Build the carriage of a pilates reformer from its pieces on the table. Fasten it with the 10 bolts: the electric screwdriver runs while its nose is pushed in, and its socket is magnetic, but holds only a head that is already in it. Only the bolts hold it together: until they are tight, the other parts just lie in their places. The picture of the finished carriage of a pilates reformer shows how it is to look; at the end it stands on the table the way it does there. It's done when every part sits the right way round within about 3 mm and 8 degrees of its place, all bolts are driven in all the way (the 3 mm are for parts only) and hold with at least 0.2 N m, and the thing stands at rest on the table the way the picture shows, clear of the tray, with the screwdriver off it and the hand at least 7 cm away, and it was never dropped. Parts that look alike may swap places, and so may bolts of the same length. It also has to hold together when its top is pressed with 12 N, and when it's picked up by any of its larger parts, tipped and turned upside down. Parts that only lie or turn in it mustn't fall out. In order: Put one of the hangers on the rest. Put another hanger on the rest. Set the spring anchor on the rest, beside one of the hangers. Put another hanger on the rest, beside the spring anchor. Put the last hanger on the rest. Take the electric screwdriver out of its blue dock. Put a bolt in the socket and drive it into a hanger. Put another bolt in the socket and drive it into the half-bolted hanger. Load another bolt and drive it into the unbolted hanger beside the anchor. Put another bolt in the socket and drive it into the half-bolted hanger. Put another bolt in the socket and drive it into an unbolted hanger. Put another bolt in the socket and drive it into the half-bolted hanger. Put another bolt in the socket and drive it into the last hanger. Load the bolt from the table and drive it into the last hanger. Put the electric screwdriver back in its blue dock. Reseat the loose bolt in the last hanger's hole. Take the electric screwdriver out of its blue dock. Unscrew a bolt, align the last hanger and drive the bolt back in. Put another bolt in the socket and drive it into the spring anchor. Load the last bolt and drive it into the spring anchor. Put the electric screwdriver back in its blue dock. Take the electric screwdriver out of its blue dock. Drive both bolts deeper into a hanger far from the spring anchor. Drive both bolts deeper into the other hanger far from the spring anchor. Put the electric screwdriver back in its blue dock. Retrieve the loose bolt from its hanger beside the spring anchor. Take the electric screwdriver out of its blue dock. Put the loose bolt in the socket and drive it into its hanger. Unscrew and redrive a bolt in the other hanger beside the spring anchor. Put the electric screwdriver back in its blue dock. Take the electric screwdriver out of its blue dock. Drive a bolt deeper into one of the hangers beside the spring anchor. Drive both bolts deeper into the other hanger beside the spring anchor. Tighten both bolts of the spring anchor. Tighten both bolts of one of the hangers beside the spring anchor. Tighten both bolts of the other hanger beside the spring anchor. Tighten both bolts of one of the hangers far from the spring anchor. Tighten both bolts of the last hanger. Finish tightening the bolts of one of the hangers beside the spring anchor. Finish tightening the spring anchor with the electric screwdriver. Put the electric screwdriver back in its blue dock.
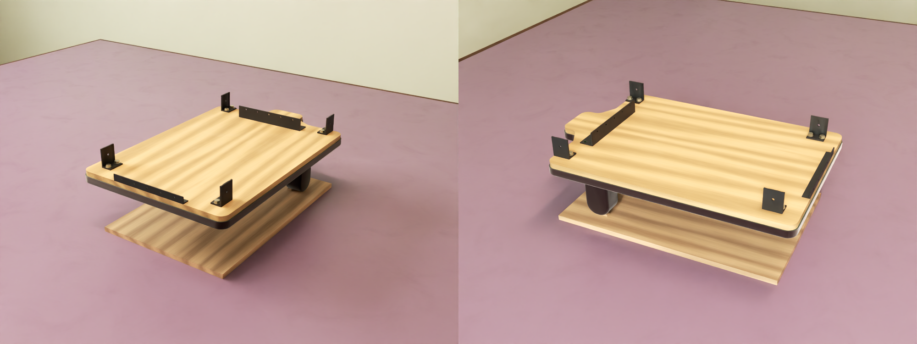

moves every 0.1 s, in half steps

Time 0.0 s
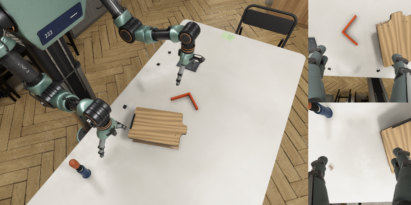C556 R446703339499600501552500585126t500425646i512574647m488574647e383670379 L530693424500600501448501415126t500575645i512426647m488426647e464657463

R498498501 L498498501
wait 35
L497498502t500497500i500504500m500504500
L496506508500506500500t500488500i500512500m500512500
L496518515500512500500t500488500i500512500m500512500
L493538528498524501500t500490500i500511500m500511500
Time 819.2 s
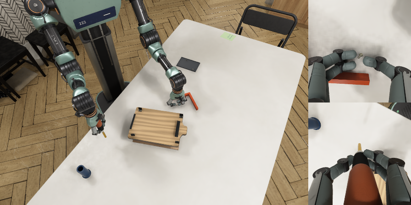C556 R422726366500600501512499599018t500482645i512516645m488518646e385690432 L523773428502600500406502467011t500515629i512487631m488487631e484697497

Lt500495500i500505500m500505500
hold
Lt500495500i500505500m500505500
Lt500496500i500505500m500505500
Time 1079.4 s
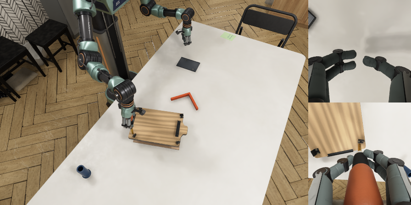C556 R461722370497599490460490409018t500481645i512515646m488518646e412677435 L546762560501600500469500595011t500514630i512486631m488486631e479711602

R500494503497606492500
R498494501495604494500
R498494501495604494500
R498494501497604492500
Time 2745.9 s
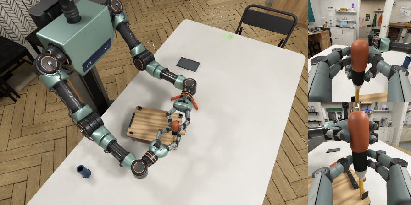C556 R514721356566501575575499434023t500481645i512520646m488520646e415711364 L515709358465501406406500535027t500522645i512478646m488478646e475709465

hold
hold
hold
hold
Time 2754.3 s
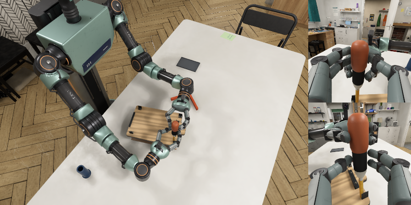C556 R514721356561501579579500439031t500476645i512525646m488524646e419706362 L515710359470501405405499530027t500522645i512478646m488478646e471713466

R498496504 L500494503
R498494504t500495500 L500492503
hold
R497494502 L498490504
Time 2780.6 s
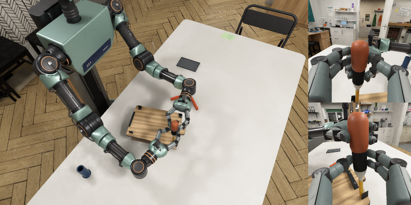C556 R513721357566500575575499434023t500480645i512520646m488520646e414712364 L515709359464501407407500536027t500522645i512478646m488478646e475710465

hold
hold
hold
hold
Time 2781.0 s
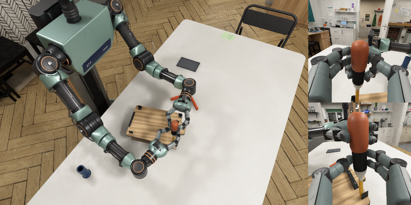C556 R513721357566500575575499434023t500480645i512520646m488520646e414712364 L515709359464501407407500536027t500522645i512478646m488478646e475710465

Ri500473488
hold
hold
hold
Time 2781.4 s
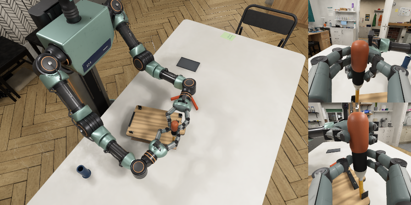C556 R513721357566501575575499434023t500480645i512520646m488520646e414712364 L515709359464501407407500536027t500522645i512478646m488478646e475710465

hold
hold
Rm500472488
hold
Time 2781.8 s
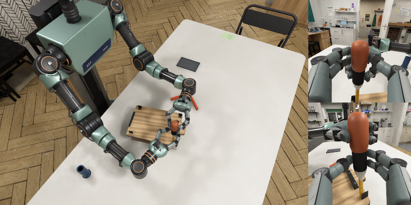C556 R513721357566501575575499434023t500480645i512520646m488520646e414712364 L515709359464501407407500536027t500522645i512478646m488478646e475710465

hold
hold
hold
hold
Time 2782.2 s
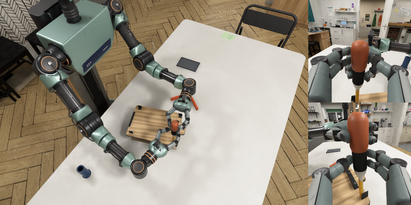C556 R513721357566501575575499434023t500480645i512520646m488520646e414712364 L515709359464501407407500536027t500522645i512478646m488478646e475710465

hold
hold
hold
hold
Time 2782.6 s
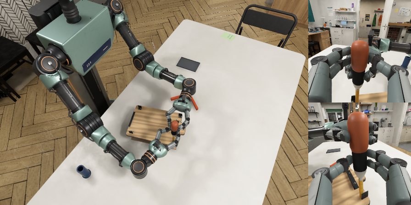C556 R513721357566501575575499434023t500480645i512520646m488520646e414712364 L515709359464501407407500536027t500522645i512478646m488478646e475710465

hold
hold
hold
hold
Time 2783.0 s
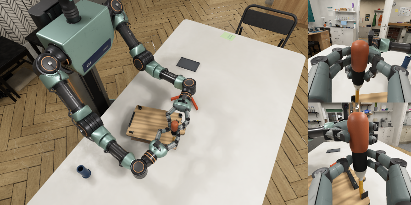C556 R513721357566501575575499434023t500480645i512520646m488520646e414712364 L515709359464501407407500536027t500522645i512478646m488478646e475710465

hold
hold
hold
hold
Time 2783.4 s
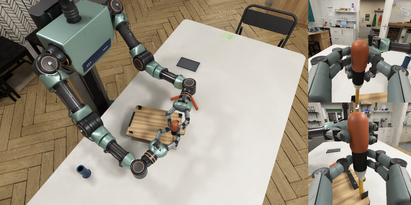C556 R513721357566501575575499434023t500480645i512520646m488520646e414712364 L515709359464501407407500536027t500522645i512478646m488478646e475710465

hold
hold
hold
hold
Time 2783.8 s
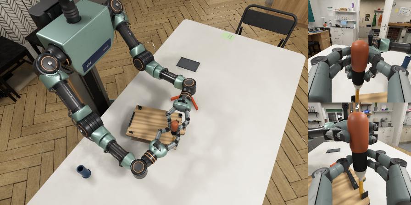C556 R513721357566501575575499434023t500480645i512520646m488520646e414712364 L515709359464501407407500536027t500522645i512478646m488478646e475710465

hold
hold
hold
hold
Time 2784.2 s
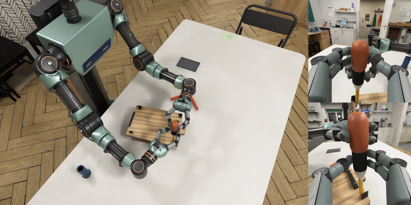C556 R513721357566501575575499434023t500480645i512520646m488520646e414712364 L515709359464501407407500536027t500522645i512478646m488478646e475710465

hold
hold
hold
hold
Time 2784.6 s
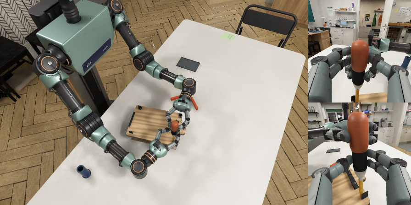C556 R513721357566501575575499434023t500480645i512520646m488520646e414712364 L515709359464501407407500536027t500522645i512478646m488478646e475710465

hold
hold
hold
R497500502 L498500504
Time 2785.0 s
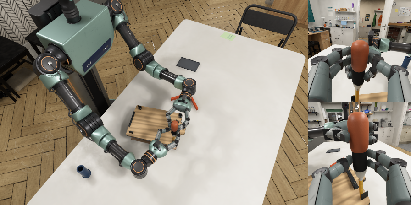C556 R513721357566501575575499434023t500480645i512520646m488520646e414712364 L515709359464501407407500536027t500522645i512478646m488478646e475710465

R497504502 L498504504
R497510502 L498508504
R498512501500500503500 L500510503
R498510501 L500508503
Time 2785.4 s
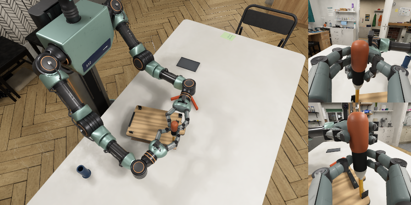C556 R513722357566501575575499434023t500480645i512520646m488520646e414712364 L515711359464501407407500536027t500522645i512478646m488478646e475710465

hold
hold
hold
hold
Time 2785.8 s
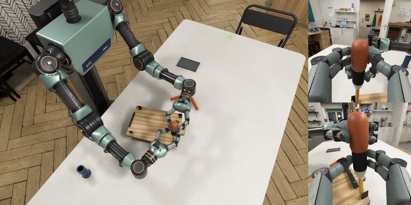C556 R513723357566501575575499434023t500480645i512520646m488520646e414712364 L515711359464501407407500536027t500522645i512478646m488478646e475710465

hold
R497498502 L500496503
R497492502 L498492504
R498490501 L498490504
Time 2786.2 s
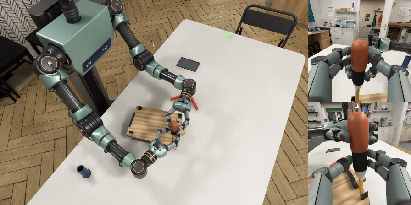C556 R513722357566501575575499434023t500480645i512520646m488520646e414712364 L515711359464501407407500536027t500522645i512478646m488478646e475710465

R497490500m500472487 L497490502
hold
hold
hold
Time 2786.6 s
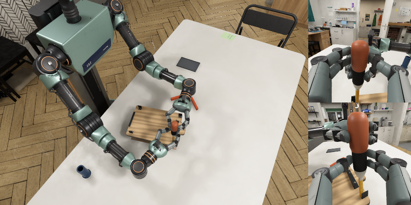C556 R513722357566501575575500434023t500480645i512520646m488519646e414712364 L515710359464501407407500536027t500522645i512478646m488478646e474710465

hold
hold
hold
hold
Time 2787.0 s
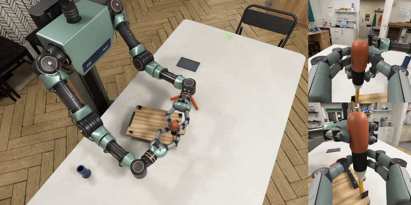C556 R513721357566501575575499434023t500480645i512520646m488519646e413712364 L515710359464501407407500536027t500522645i512478646m488478646e474710465

hold
hold
Rt500517493i500486495m500485495
R498496501t500499500i500499500m500499500
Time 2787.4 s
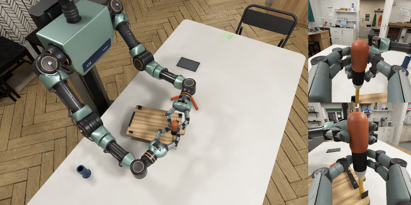C556 R513721357566501575575499434023t500479645i512520646m488520647e414712364 L515710359464501407407500536027t500522645i512478646m488478646e474710465

Rt500499500i500501500m500501500 L500496503
Rt500498500i500503500m500503500
Rt500498500i500504500m500504500
Rt500493500i500508500m500509500
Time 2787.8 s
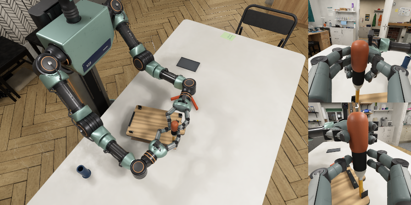C556 R513721357566501575575499434030t500476645i512523646m488523647e414712364 L515710359464501407407500536027t500522645i512478646m488478646e475710465

Rt500492500
Rt500494500
Rm500502500
Ri500501500 L498498504
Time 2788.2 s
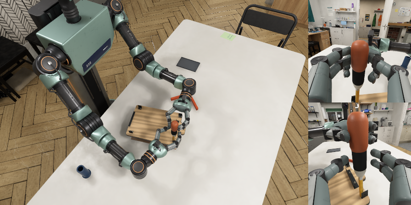C556 R513721357566501575575499434044t500469645i512529647m488530647e414712364 L515709359464501407407500536027t500522645i512478646m488478646e475710465

R498496504
hold
R498496504 L498496501
hold
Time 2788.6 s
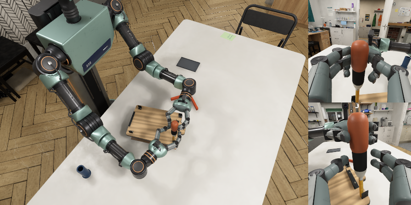C556 R513721357566501575575499434044t500469645i512530647m488530647e413712364 L515709359464501407407500536027t500522645i512478646m488478646e475710465

R498494504 L498494504
hold
R497494502 L498492504
R497494502
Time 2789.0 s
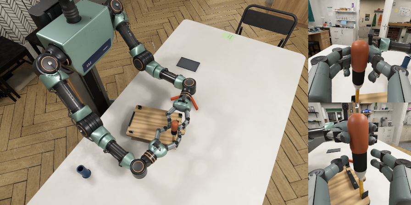C556 R513721357566501575575500434044t500469645i512530647m488530647e413712364 L515709359464501407407499536027t500522645i512478646m488478646e475710465

R498492504 L497490502
R498492504 L497488502
R498492504 L497486502
R498492504 L498490504
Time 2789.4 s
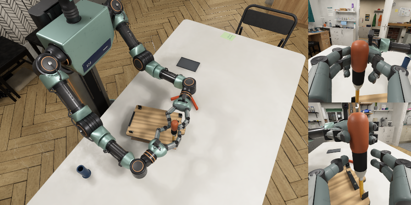C556 R513720357566501575575500434044t500469645i512530647m488530647e413712364 L515708359464501407407500536027t500522645i512478646m488478646e474710465

R498492504 L500490503
R498490504 L500492503
L498492504
hold
